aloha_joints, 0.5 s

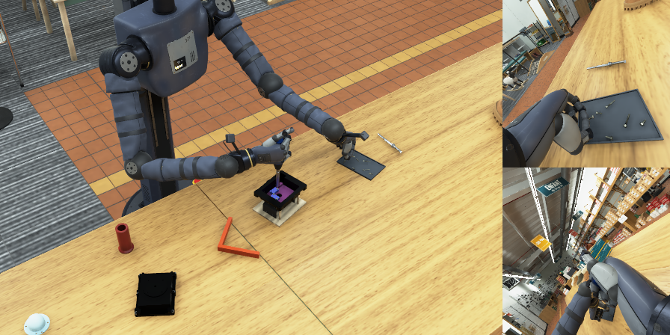R joints 26 20 -26 92 112 -34 14, 577 -8 267, -12 99 11, 99 11 12, 0, tips 69 93 80, 21 37 75, 5 29 65, -11 28 64, -28 40 74. L joints 50 -2 -14 42 -28 -100 117, 656 274 19, 17 5 -98, 29 -96 0, 0, tips 18 -40 105, 19 -53 107, 7 -45 62, -10 -43 56, -22 -41 51. Torso joints 680. Base. Camera 1418 -1171 1415, -48 56 -67, 76 65 -1
[0.866, -0.027, -0.238, 0.739, -0.492, -1.740, 2.036, 0.00, 0.018, -0.040, 0.105, 0.019, -0.053, 0.107, 0.007, -0.045, 0.062, -0.010, -0.043, 0.056, -0.022, -0.041, 0.051, 0.454, 0.354, -0.448, 1.600, 1.948, -0.596, 0.242, 0.00, 0.069, 0.093, 0.080, 0.021, 0.037, 0.075, 0.005, 0.029, 0.065, -0.011, 0.028, 0.064, -0.028, 0.040, 0.074, 0.680, 0.000, 0.000, 0.000]

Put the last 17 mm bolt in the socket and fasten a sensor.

[0.834, -0.007, -0.249, 0.844, -0.471, -1.776, 2.000, 0.00, 0.019, -0.044, 0.104, 0.020, -0.049, 0.105, 0.007, -0.045, 0.062, -0.010, -0.043, 0.056, -0.021, -0.041, 0.051, 0.466, 0.362, -0.458, 1.613, 1.935, -0.583, 0.271, 0.00, 0.064, 0.095, 0.079, 0.021, 0.037, 0.070, 0.005, 0.031, 0.059, -0.011, 0.030, 0.059, -0.028, 0.040, 0.072, 0.679, 0.000, 0.000, 0.000]
